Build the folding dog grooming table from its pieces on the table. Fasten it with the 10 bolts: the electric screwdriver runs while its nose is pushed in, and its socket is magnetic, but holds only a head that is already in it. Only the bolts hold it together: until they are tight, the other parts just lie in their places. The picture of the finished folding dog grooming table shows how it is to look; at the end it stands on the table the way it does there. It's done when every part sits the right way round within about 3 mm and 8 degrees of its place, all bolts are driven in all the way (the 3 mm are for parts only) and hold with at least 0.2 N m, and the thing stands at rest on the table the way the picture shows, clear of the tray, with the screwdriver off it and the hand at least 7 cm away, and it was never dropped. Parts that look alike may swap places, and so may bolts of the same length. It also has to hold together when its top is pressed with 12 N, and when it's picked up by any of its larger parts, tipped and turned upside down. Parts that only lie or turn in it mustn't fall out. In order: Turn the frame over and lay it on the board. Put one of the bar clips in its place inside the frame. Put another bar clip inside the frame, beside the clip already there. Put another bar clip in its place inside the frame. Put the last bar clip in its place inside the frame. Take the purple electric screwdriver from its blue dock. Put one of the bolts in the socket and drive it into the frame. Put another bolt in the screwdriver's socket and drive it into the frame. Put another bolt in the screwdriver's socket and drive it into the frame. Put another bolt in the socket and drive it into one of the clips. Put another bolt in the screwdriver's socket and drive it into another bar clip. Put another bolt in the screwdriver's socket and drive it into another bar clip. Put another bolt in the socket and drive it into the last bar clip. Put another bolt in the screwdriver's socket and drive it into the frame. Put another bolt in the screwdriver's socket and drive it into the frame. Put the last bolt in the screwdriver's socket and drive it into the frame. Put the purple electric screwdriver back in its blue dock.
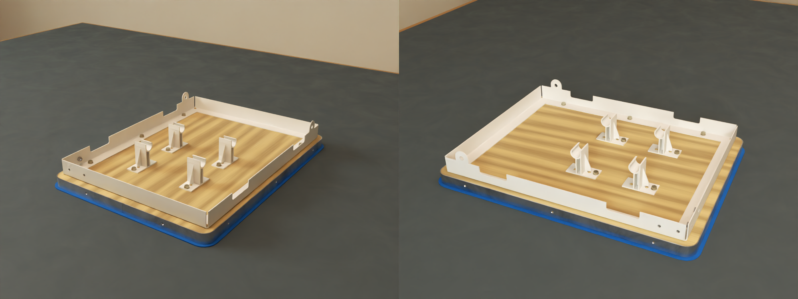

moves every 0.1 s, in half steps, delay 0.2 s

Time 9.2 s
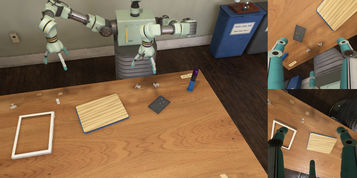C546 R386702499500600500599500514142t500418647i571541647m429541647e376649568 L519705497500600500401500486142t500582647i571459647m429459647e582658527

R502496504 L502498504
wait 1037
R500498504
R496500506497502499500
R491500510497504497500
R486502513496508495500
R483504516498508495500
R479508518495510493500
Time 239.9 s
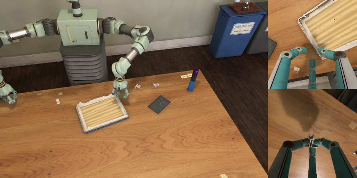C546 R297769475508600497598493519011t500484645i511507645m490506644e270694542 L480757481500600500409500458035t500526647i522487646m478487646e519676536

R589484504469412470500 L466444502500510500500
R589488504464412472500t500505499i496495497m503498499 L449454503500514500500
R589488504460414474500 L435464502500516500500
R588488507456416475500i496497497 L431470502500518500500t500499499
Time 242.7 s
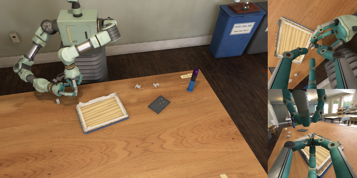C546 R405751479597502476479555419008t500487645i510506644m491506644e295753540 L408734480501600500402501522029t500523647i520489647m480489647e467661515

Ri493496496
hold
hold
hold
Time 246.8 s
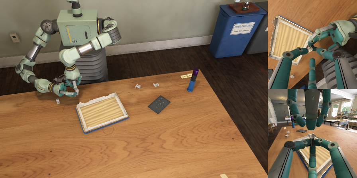C546 R406751479597499476479550416008t500487645i510506644m491506645e298756541 L407736480495600503401495514029t500523647i520489647m481489647e470664514

L511532500518472516500
L506530504
L502522505504492505500
L498514505501498502500
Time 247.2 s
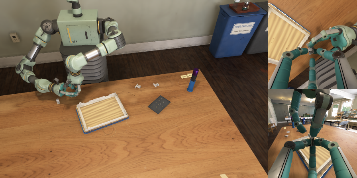C546 R406751479597500476479550416008t500487645i510506644m491506645e298756541 L409741479482598513402483494029t500523647i520489647m481489647e476672513

hold
L499502503
hold
L502498504t500497500i497502500m503502500
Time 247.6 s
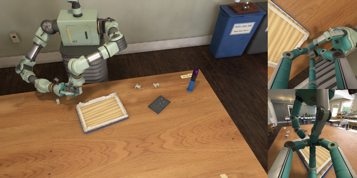C546 R406751479597499476479550416008t500487645i510506644m491506645e298756541 L409745479480597514402481490029t500523647i520489647m481489647e477676512

Lt500495500i495503500m505503500
Lt500495500
Lt500495500i496502500m504502500
Ri493496496 Lt500497499i495503498m505503498
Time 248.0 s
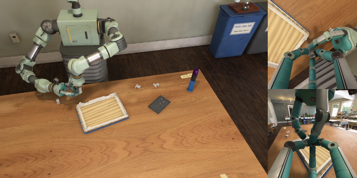C546 R406751479597500476479550416008t500487645i510506644m491506645e298756541 L409745479480597514402481491022t500519647i517490647m484491647e477676512

Lt500495497i491505495m508505495
Rm503498499 Lt500492496i487507493m512507493
Lt500492496i487507493
Lm510504495
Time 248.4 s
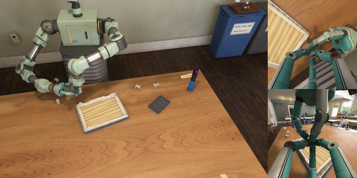C546 R406751479597499476479550416007t500487645i509506644m491506645e298756541 L409745479480597514402481491013t500515645i514493646m488494645e477676512

Li488505494
hold
hold
hold
Ri494496496
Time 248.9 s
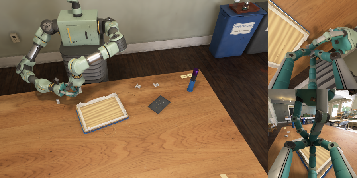C546 R406751479597499476479550416007t500487645i508506644m491506645e298756541 L409745479480597514402481491012t500514645i514494646m489494645e477676512

Rm504499498
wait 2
Ri494495496 Li487504493
hold
Lm510503495
Rt500505498m503499498
hold
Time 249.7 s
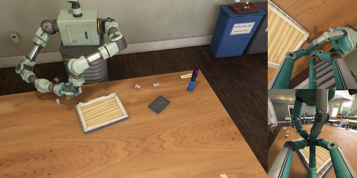C546 R406751479597499476479550416007t500487645i509506644m491506645e298756541 L409745479480597514402481491012t500514645i513493645m488494645e477676512

hold
Lt500494497
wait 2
Rt500504498i496496497m502499499 L502498504
Rt500501499i499499499m501500499
Rt500499500i501500500m499500500
Rt500498500i502501500m498501500
hold
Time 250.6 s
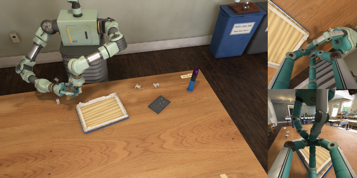C546 R406751479597499476479550416008t500486645i509506644m490506645e298756541 L409745479480597514402481491011t500514645i513493645m489494645e477676512

hold
hold
Lm511503495
R501496502
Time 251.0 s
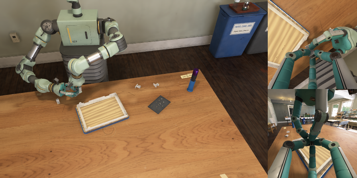C546 R406751479597500476479550416012t500484645i511507644m489507645e298756541 L409745479480597514402481491011t500514645i513493645m488494645e477676512

R495496504
R488496507
R472498510
R457500512503500501500 L503498503
R440502518517500504500t500500501i502501501m498501501 L513496499
R431502522536500506500t500498501i504502502m496502501 L524498496500498500500t500495498
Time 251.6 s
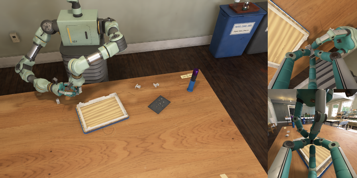C546 R403751479597500476479550416012t500484645i511507644m489507645e296756542 L409745479480597514402481491011t500513644i513493645m488494645e477676512

R435502522561504510500i505502502m496502501e425412503 L545502487500482496500
R446500517580508513500t500497501m497502501 L559510481501464488500m511502495
R461500511592514516500i503501501 L566516471503440481500
R468502507595518517500m498501500 L564524466503422477500
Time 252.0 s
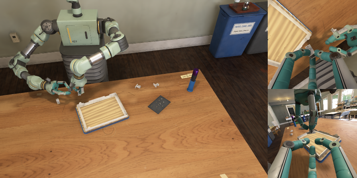C546 R392752483597510476476568431018t500483646i514509646m485509646e286749546 L413745478480597513403482485011t500513645i513493645m488494645e480676513

R474500505593524518500t500499500 L560526463500410476500
R476500506590528517500t500499500i501501500 L558528463498406477500
R479500507588534516500i501501500 L559526465497406477500
R479502507586538517500t500499500i501501500m499501500 L559526465495406478500
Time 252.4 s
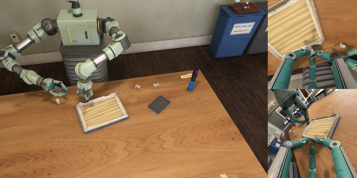C546 R386754483592533477462590479022t500481647i516509647m483510646e277727540 L424750472489599508418495443011t500513645i513493645m489494645e482676513

R481500506585544519500 L559524465491406480500
R480500504583548520500t500499500i501501500 L559524465489404481500
R481502506581554521500 L558526463486404484500
R481502506580558522500t500499500i501500500m499500500 L560530463483402486500
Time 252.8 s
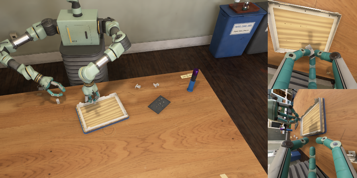C546 R381755484582554480454582534025t500480647i517510647m482510646e276711536 L435755465499600501461501408011t500513645i513493645m489494645e483676514

R482502508576562523500i501500500 L559540465481406487500
R482500508571566523500t500499500e529450466 L556550469480410489500
R482502508566570526500 L543558479483432492500
R483502505562574527500t500499500i501501500m499501500 L525560487489458496500m512503494
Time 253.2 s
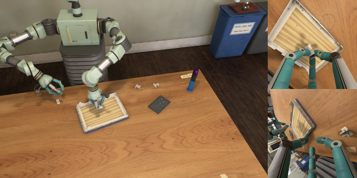C546 R377756485566573484466549580026t500479647i518511647m482511646e278702531 L445761458509599494518493402011t500513645i513493645m489494645e483679513

R484504507556576528500 L512558497495480498500i487505494
R484504507552578529500t500499500m499501500 L502550499
R482504508548582529500i501500500 L501534502
R482506508544584531500t500499500i501500500m499500500e548468461 L499522503t500496498i486505493
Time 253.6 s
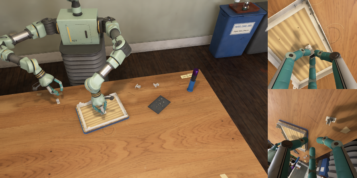C546 R373758486547588488502512599028t500478647i519511647m481511646e283694526 L450771455514599491542486410011t500513645i513493645m489494645e483685512

R482508510538586531500 L502510504
R482510510532586534500t500499500i501501500m499501500 L502504504m511502495
R484514507527588536500
R483520505522588536500 L501498502
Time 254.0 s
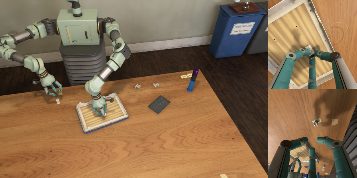C546 R369760487525597494550493587030t500477647i520511647m480511646e291689520 L450776455514599491542486410011t500513645i513493646m489494645e483689511

R486534502516570530500
R489544500509548520500 L502500504
R494544501503524512500
R499534503
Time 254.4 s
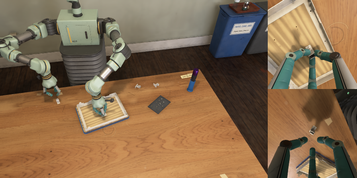C546 R365764487503600499585498553032t500476647i521512647m479512646e299687514 L450776455514599491542486410011t500513645i513493646m489493645e483689511

R501516502
hold
Li486505492
R501498502
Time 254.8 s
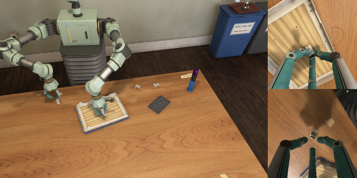C546 R365770487500600500589500547032t500476647i521512647m479512646e302690512 L450776455514599491542486410011t500513645i513493646m489493645e483689511

hold
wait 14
Li486504492
hold
hold
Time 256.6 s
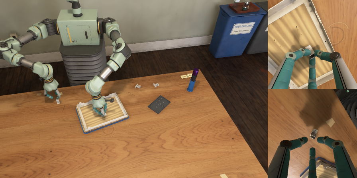C546 R365770487500600500588500547032t500476647i521512647m479512646e302690512 L450776455514599491542486410011t500513645i513493645m489493645e483689511

hold
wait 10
Lt500497499
hold
hold
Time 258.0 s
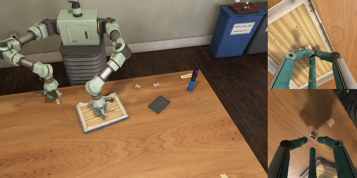C546 R365770487500600500588500547032t500476647i521512647m479512646e302690512 L450776455514599491542486410011t500513644i513493645m489493645e483689511

hold
hold
hold
hold
Lt500496498
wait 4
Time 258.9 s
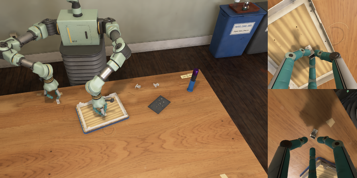C546 R365770487500600500588500547032t500476647i521512647m479512646e302690512 L450776455514599491542486410011t500513645i513493645m489493645e483689511

hold
Li486505493
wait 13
Li485505492
hold
hold
hold
hold
hold
hold
hold
L500500504495500498500
L500504504489500496500
L498508505482500493500
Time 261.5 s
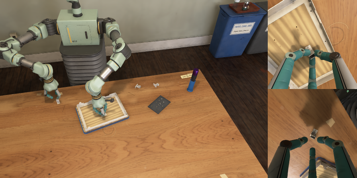C546 R365770487500600500588500547032t500476647i521512647m479512646e302690512 L450776455514599491542486410011t500513645i513493645m489493645e483689511

L498510505482500493500
L498510505487500495500
L500508504
L501504502497500499500
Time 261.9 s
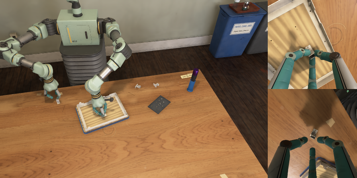C546 R365770487500600500588500547032t500476647i521512647m479512646e302690512 L450778456517597483542477412011t500513645i513493645m489493645e484689512

Lt500497498i486504493
L501502502
hold
hold
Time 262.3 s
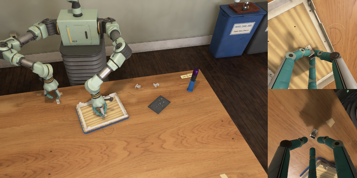C546 R365770487500600500588500547032t500476647i521512647m479512646e302690512 L450779456519596480541474413011t500513644i513493645m489493645e484689512

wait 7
Lm512502494
hold
hold
Li487504494m511502495
hold
hold
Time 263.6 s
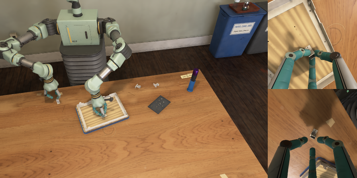C546 R365770487500600500588500547032t500476647i521512647m479512646e302691512 L450779456519596480541474413011t500513644i513493645m489493644e484689512

hold
Li486504493
hold
hold
Li487504494
hold
hold
hold
hold
Li486504493
hold
hold
Li487504494
Lt501497499
hold
hold
Li486504493
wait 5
Lt501497499
Lt501497499
Lt501497499
Lt501497499
Lt501497499
hold
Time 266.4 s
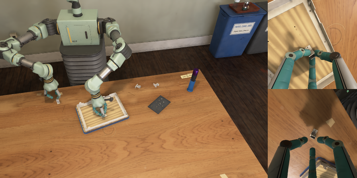C546 R365770487500600500588500547032t500476647i521512647m479512646e302690512 L450779456519596480541474413011t500513645i513493645m489493644e484689512

L499500503
hold
hold
Li487504494
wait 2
Lt501497498i486504493
Lt501497498
hold
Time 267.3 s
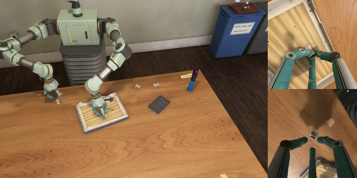C546 R365770487500600500588500547032t500476647i521512647m479512646e302690512 L450779456519596480541474413011t500513645i513493645m489493644e484689512

Lt501497499
Lt501497499
Lt501497499
Lt501497499
Lt501497499
Lt501497499
Lt501497499
Lt501497499
Lt501497499
Lt501497499
Lt501497499
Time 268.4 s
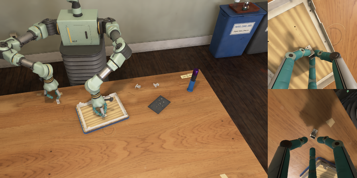C546 R365770487500600500588500547032t500476647i521512647m479512646e302690512 L450779456519596480541474413011t500513645i513493645m489493644e484689512

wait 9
Lt501497498i487504494
Lt501497498
hold
Lt501497499i486504493
Lt501497499
Lt501497499
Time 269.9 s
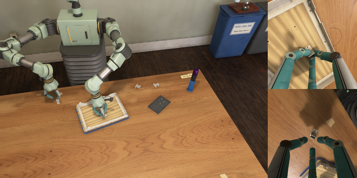C546 R365770487500600500588500547032t500476647i521512647m479512646e302691512 L450779456519596480541474413011t500513644i513493645m489493644e484689512

Lt501497499
Lt501497499
Lt501497499
Lt501497499
Lt501497499
Lt501497499
Lt501497499
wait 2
Lt501497498
Lt501497498
Lt501497499m511503495
Lt501497499
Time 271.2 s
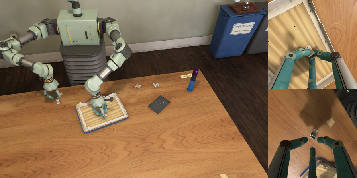C546 R365770487500600500588500547032t500476647i521512647m479512646e302691512 L450779456519596480541474413011t500513645i513493645m489493644e484689512

Lt501497499
Lt501497499
Lt501497499
Lt501497499
Lt501497499
Lt501497499
Lt501497499
Lt501497498
Lt501497498
Lt501497499
Lt501497499
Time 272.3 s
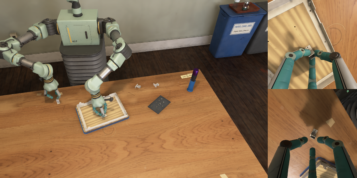C546 R365770487500600500588500547032t500476647i521512647m479512646e302691512 L450779456519596480541474413011t500513644i513493645m489493645e484689512

Lt501497499
Lt501497499
Lt501497499i486504494
Lt501497499
Lt501497498
Lt501497498i486504493
Lt501497498
Lt501497499
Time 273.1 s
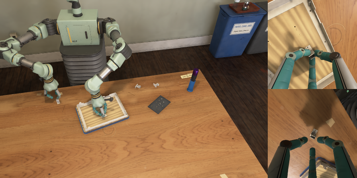C546 R365770487500600500588500547032t500476647i521512647m479512646e302690512 L450779456519596480541474413011t500513644i513493645m489493645e484689512

Lt501497499
Lt501497499i487503494
Lt501497499
Lt501497499
Lt501497499
Lt501497499
Lt501497499
Lt501497499
Lt501497498
Lt501497498
Lt501497499
Lt501497499
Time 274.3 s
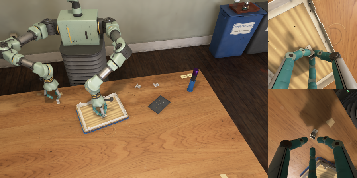C546 R365770487500600500588500547032t500476647i521512647m479512646e302691512 L450779456519596480541474413011t500513644i513493645m489493645e484689512

Lt501497499
Lt501497499
Lt501497499
Lt501497499
Lt501497499
Lt501497499
Lt501497499
Lt501497498
Lt501497498
Lt501497499
Lt501497499i487504494
Lt501497499
